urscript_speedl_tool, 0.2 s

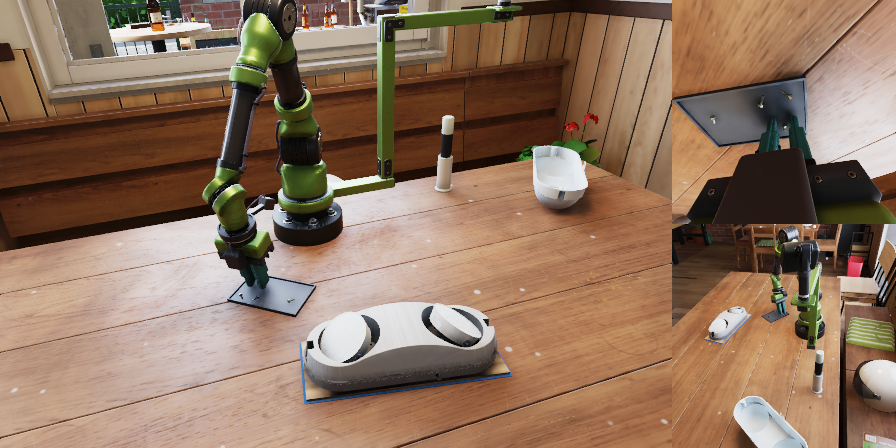R -184 538 753, 9 97 23, -94 1 35, 18. Camera 556, -2 49 87, 100 5 0

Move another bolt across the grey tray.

speedl(in_tool([0.000, 0.000, 0.000, 0.00, 0.00, 0.00]), a=5)
rq_move(222)
